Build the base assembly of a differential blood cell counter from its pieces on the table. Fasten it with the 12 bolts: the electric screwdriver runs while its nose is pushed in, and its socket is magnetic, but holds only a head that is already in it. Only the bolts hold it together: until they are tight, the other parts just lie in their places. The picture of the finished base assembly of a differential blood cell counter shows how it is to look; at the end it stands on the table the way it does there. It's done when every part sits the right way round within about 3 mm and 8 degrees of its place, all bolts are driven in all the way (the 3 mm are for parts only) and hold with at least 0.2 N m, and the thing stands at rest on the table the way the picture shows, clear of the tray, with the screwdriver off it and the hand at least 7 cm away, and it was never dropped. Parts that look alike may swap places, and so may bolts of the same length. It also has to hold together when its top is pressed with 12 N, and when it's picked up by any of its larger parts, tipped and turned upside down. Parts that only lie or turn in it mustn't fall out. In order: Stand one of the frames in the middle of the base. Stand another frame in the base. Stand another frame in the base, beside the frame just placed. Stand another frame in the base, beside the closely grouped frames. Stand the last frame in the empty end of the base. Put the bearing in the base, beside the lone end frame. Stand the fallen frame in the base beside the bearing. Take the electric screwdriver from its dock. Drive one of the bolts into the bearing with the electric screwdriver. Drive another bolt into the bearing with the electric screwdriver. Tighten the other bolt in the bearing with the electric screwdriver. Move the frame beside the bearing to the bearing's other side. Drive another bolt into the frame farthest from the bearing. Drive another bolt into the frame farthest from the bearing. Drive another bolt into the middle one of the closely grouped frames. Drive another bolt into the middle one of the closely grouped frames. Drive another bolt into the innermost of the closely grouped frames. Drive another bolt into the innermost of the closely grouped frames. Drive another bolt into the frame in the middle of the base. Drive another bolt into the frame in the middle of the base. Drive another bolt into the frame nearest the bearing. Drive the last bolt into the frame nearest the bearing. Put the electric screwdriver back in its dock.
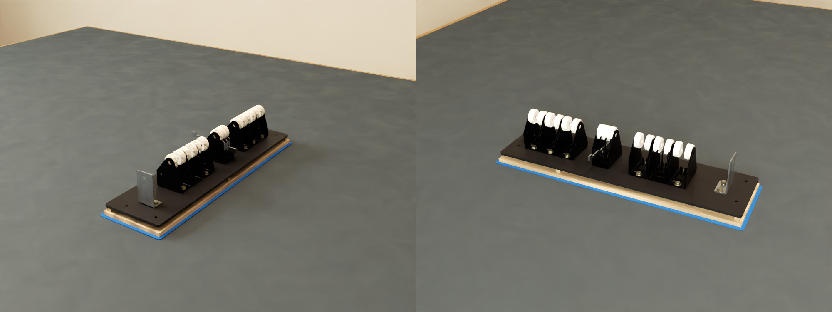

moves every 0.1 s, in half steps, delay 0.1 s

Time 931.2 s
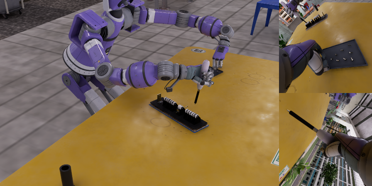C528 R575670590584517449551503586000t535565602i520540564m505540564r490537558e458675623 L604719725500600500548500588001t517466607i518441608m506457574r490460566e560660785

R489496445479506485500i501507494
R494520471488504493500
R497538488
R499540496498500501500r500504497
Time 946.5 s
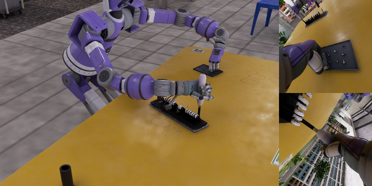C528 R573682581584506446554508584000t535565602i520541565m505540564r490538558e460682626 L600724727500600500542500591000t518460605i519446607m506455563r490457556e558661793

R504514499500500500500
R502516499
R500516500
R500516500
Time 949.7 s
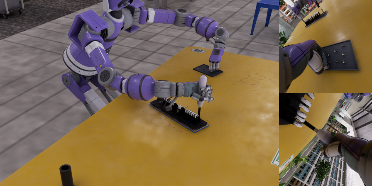C528 R573684581584507447553508584000t535565602i520541565m505540565r490538559e461682627 L600724727500600500542500591000t518460605i519446607m506455563r490457556e558661793

Rr500503495
Ri501506493
hold
hold
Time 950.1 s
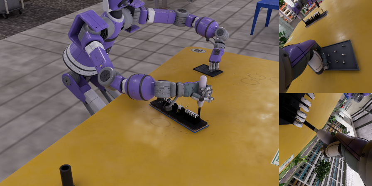C528 R573683581584507446553508584000t535565602i521540564m505540564r490538558e461682627 L600724727500600500542500591000t518460605i519446607m506455563r490457556e558661793

hold
Rm501507495
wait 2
Lt501497499
hold
Ri500507494
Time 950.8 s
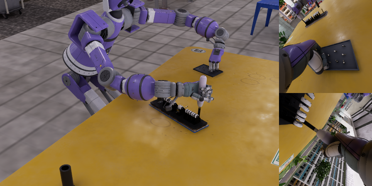C528 R573683581584507446553508584000t535565602i521540564m506540564r490538558e461682627 L600724727500600500542500591000t519460605i519446607m506455563r490457556e558661793

Rm500507495
hold
Lt500497499
Rm499507495
hold
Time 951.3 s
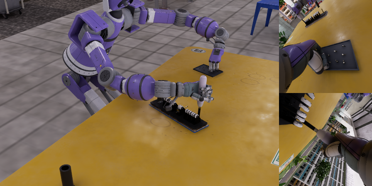C528 R573683581584507446553508584000t535565602i520541565m505540564r490538558e461682627 L600724727500600500542500591000t519459605i519446607m506455563r490457556e558661793

hold
hold
Rr500504497
hold
hold
hold
hold
Rm501507495
Ri501506494
hold
Rr499503496
hold
hold
hold
hold
hold
Rm499507495
Rr500504496
hold
hold
hold
hold
hold
Rm501507495r500503496
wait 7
Ri501506494
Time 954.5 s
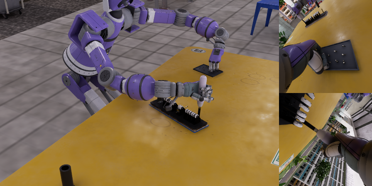C528 R573683581584507446553508584000t535565602i520541565m506540564r490538558e461682627 L600724727500600500542500591000t519459605i519446607m506455563r490457556e558661793

Rr501504496
Rm499507495
hold
hold
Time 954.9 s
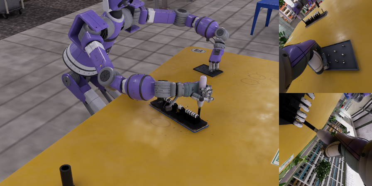C528 R573683581584507446553508584000t535565602i521541565m506540564r490538558e461682627 L600724727500600500542500591000t519459605i519446607m506455563r490457556e558661793

hold
Rr499504496
hold
hold
hold
Rm500507495
hold
hold
Rm501507495
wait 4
R500506500 L499498498
R502492501 L497484497
R502470501 L485474490499504498500i501504498
R504440505499500498500m499507494 L460478474500512494500
R503420518506498500500 L431490459501518489500
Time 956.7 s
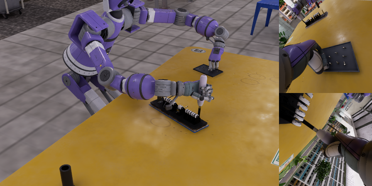C528 R574677581584506446553508584000t535565602i521541565m506540564r490538558e460679625 L596720725502600500545499589000t519459606i519446607m506455563r490457556e557660795

R503460547519494507500 L416498453501520489500e497490513
R506502575528490513500 L411500448499522490500
R508534587534488518500 L410498446495522489500
R506542590534488520500 L408498447493522490500
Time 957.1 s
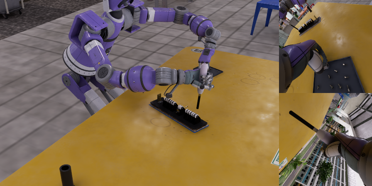C528 R575674592586518452549499587000t535565602i521541565m505540564r490538558e457678623 L581720716509600500556495583000t519459606i519446607m506455563r490457556e557658797

R506546588533488520500i500507493m500508495 L409500450491522490500e500498494
R506546588533488520500 L411500450489524491500
R508546587533490520500 L411498448485524492500
R508552587533490522500 L411500450485524492500
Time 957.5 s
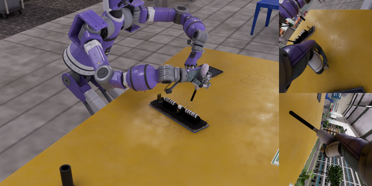C528 R577686613584542467543483588000t535565602i520541565m505540564r490538558e457679625 L560719703517598489570496572000t519459606i519446607m506455563r490457556e557659795

R509546585531492521500 L418498452483522492500e506508478
R509544585529492523500 L428500458484518496500
R508544583527492524500 L451508472489514499500
R508542583528494525500 L473516487494508500500
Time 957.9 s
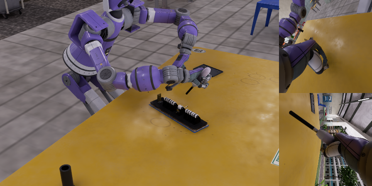C528 R578696629579558480542472586000t535565602i520541565m505540564r490538558e460681627 L546719695518596478578499563000t519459606i519446607m506455563r490457556e558661791

R509548585528494525500 L490512494
R509548587528496525500
R509550587528496527500 L500500500
R510548582526496528500
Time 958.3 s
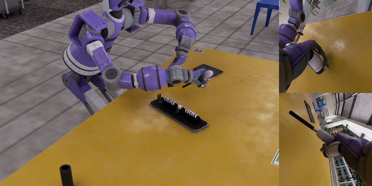C528 R580706647568573496545463581000t535565602i520541565m505540564r490538558e466683631 L544721694518595476579500561000t519459606i519446607m506455563r490457556e558662790

R505548579523496525500
R498546569518498520500
R491536548510498512500
R487524528504500505500
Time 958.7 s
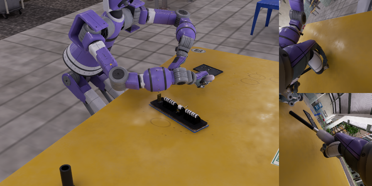C528 R580717663555583509550459576000t535565602i520541565m505540564r490538558e470686635 L544721694518595476579500561000t519459606i519446607m506455563r490457556e558662790

R489514511
hold
hold
Ri501506493
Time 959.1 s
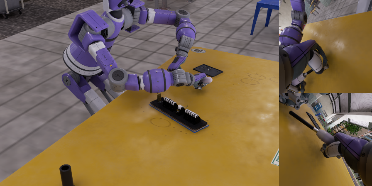C528 R579720665555583509550459576000t535565602i520541565m505540564r490538558e469687635 L544721694518595476579500561000t519459606i519446607m506455563r490457556e558662790

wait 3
L500502500
Rr499504497 L500508500
L500514500
L500514500
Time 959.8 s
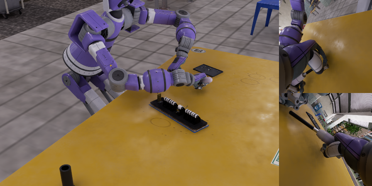C528 R579719665555583509550459576000t535565602i520541565m505540564r490538559e469687635 L544723694518595476579500561000t519459606i519446607m506455563r490457556e558663790

L500510500
Rm501507495 L498506501
hold
hold
R500498500r500504496
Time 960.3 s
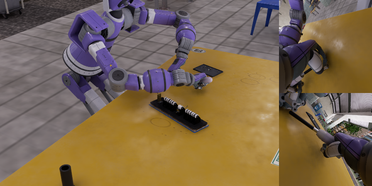C528 R579719665555583509550459576000t535565602i521540565m505540564r490538558e469687635 L544724694518595476579501561000t519460606i519447607m506455563r490457556e558664790

hold
Rm500507495
hold
Rm499507495
hold
hold
Lt500496498
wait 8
Ri500507494
hold
hold
hold
hold
hold
Ri501506493
hold
hold
hold
hold
Rm501507495
hold
hold
hold
hold
R497500503
R493502506m499507495
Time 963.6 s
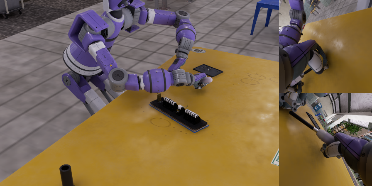C528 R579719665555583509550459576000t535565602i520541565m506540564r490538558e469687635 L544724694518595476579501561000t519460606i519447607m506455563r490457556e558664790

R492504508
R491504511
R491504511 L500502500
R490502509
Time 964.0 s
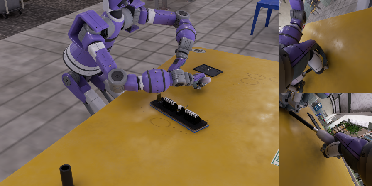C528 R577720667555583509550459576000t535565602i520541565m505540564r490538558e467688635 L544724694518595476579501561000t519460606i519447607m506455563r490457556e558664790

R495502505
R499500504
R501502502
R500502500
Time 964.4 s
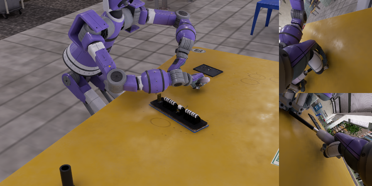C528 R576721669555583509550459576000t535565602i520540565m505540564r490538558e467689635 L544724694518595476579501561000t519460606i519447607m506455563r490457556e558664790

R500502500
R499502498
R498500499
R496498499
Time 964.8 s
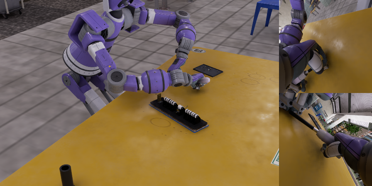C528 R576721669555583509550459576000t535565602i520541565m505540564r490538558e467689635 L544724694518595476579501561000t518460606i519447607m506455563r490457556e558664790

R494496500
R496496501
R497496503 L500504500
R500496506
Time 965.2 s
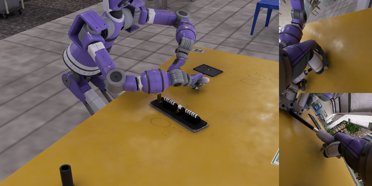C528 R576721668555583509551459576000t535565602i520541565m505540564r490538558e466689634 L544724694518595476579501561000t519459605i519447607m506455563r490457556e558664790

R502498506m501507495
R502500506
R501502504
R501504502
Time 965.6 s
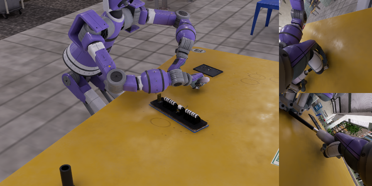C528 R576721669555583509550459576000t535565602i520540565m506540564r490538558e467689635 L544724694518595476579501561000t519460605i519447607m506455563r490457556e558664790

R500504500
R498504499
R496502499i501507494
R492500502m499507495
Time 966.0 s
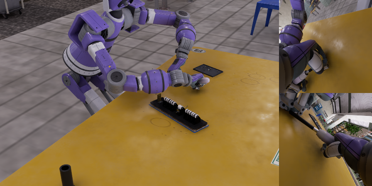C528 R576722669554583510550459576000t535565602i520541565m506540564r490538558e467689635 L544724694518595476579501561000t519460606i519447607m506455563r490457556e558664790

R493500506
R494502510 Lt499496498
R493502512
R493502510
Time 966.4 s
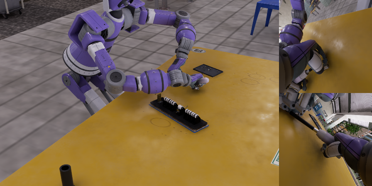C528 R575722670554583509550459576000t535565602i521541565m505540564r490538558e466689634 L544724694518595476579501561000t520460606i519447607m506455563r490457556e558664790

R494502510
R497502511 Li500503499
R498502509
R500504506
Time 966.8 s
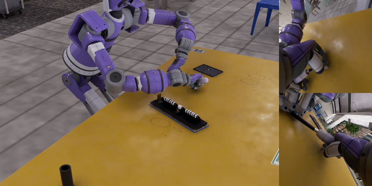C528 R574722671554584510550459576000t535565602i521541565m505540564r490538559e466689634 L544724694518595476580501561000t519459605i519447606m506455563r490457556e558664790

R499506504
R497506503
R494504502m501507494r500504496
R492502500i501506493
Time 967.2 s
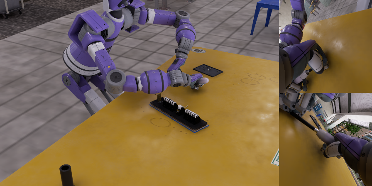C528 R574722670554584510550458576000t535565602i521541565m505540564r490538559e466689634 L544724694518595476580501561000t519459605i519447606m506455563r490457556e558664790

R492500502
R493498506
R496498507
R496498509 Lt498498500i500502500
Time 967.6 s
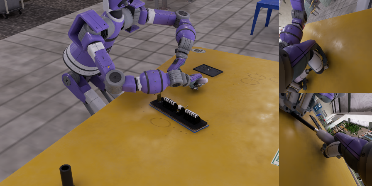C528 R574722670554584510551458575000t535565602i521541565m506540564r490537558e465689634 L543724694517595476580501561000t519459605i519447606m506455563r490457556e558664790

R498498509r500504497 Lt499498499m500500501r500500501
Lm500501502
R498502509m499508495
R500504506 Lm500500502r500500501
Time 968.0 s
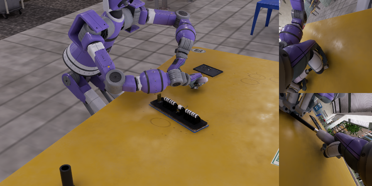C528 R574722670554583510550459576000t535565602i521540565m506540564r490538558e465689634 L543724694518595476580501561000t519459605i519447606m506456564r490457557e558664790

R501504504i500506493
R501502498
R503498495
R504496493 L504500499
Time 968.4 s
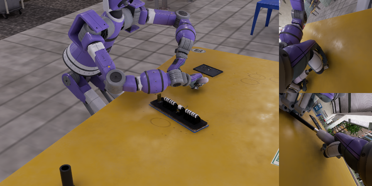C528 R575722670554584510550459576000t535565602i520541565m505540564r490538559e466689634 L543724694518595476580501561000t519459605i519447606m506455565r490457558e558664790

R505496495 L504502499
Lt499497499i500503499m500500499
Lr500500499
Rm501507495 Lm500500498
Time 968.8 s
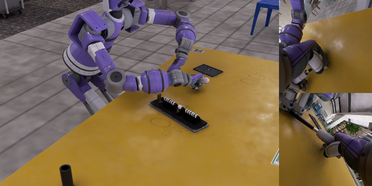C528 R575721669554583509550459576000t535565602i520541565m505540564r490538559e466689634 L544724694518595476579501561000t518459605i519447607m506455565r490457558e558664790

Lr500500498
hold
Rr499504496
hold
Lt500498499i500502499
Lt500499500i500501500
Rm499507495 Lt500501500i500499500
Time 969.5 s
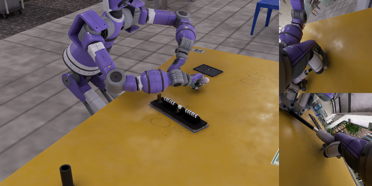C528 R575721669555583509550459576000t535565602i520541565m506540564r490538558e466689634 L544724694518595476579501561000t518459606i519447607m506455563r490457556e558664790

Lt500502500i500498500
Lt500503500i500497500
Lt500503500i499496500
Lt500504500i499495501
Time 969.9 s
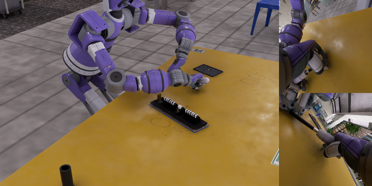C528 R575722669555583509550459576000t535565602i520540565m505540564r490538558e466689634 L544724694518595476579500561000t518461605i519445606m506455563r490457556e558664790

Lt500504500
Lt500504501i499496502
Lt500502501
Lt500500501
Rr500504497
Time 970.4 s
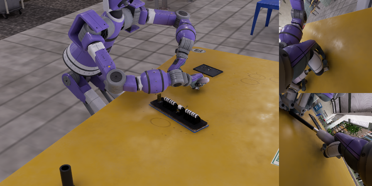C528 R575721669555583509550459576000t535565602i520540565m505540564r490538559e466689634 L544724694518595476579501561001t518464606i518442607m506455563r490457556e558664790

hold
Ri501507494m501507495 Lt500499500
hold
hold
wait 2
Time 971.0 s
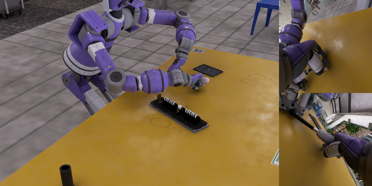C528 R575721669555583509550459576000t535565602i521541565m506540564r490538559e466689634 L544724694518595476579501561000t518464606i518442607m506455563r490457556e558664790

R501496498 Lt501500500
R508492492m499507495
R517488481i501506493 Li500499501
R527484470 Li499499502
R533480462r500504496
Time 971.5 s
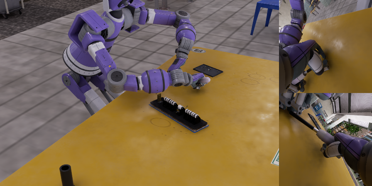C528 R579720665555583509550459576000t535565602i521541565m505540565r490538559e469688635 L544724694518595476579501561000t518464605i519442607m506455563r490457556e558664790

R537476461
R533478462
R527480470 Lt499500500
R519486480r499504496
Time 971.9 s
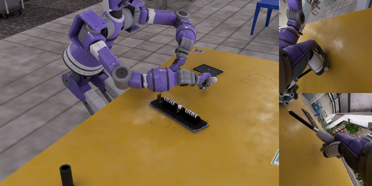C528 R585715658555583509550459576000t535565602i521541565m505540564r490538559e476684638 L544724694518595476579501561000t519464606i518443607m506455563r490457556e558664790

hold
R503496497
R499500498
Ri500506493m500507494
hold
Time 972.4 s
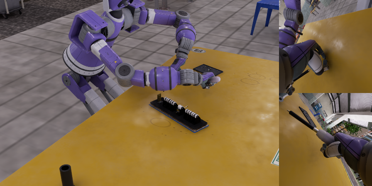C528 R587715657555583509550459576000t535565602i521541565m505540564r490538558e478683639 L544724694518595476579501561000t518464606i518443607m506455563r490457556e558664790

hold
Li499498501
hold
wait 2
Rm501508495r500504496
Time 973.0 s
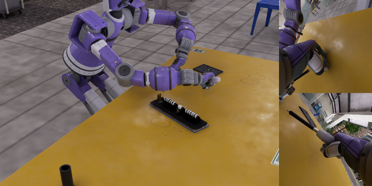C528 R587715657555583509550459576000t535565602i520540565m505540564r490538558e478683639 L544724694518595476579501561000t518464606i518442607m506455563r490457556e558664790

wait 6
Rm499507495
hold
Li499499501
hold
Ri501507494
Rr500505497
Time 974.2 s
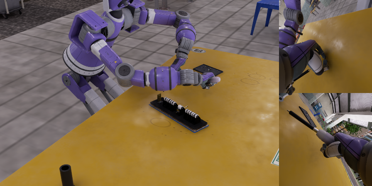C528 R587715657555583509550459576000t535565602i520540565m505540564r490538558e478683639 L544724694518595476579501561000t518464606i519442607m506455563r490457556e558664790

hold
hold
hold
hold
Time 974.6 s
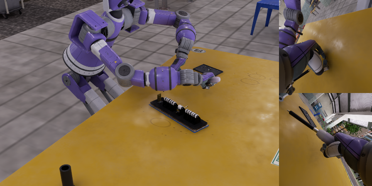C528 R587715657555583509550459576000t535565602i520541565m505540565r490538559e478683639 L544724694518595476579501561000t518464606i519442607m506455563r490457556e558664790

hold
Rr499504496
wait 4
Ri501506493m501507495
hold
hold
Ri500506493
hold
hold
Rm499507495
Rr500504496
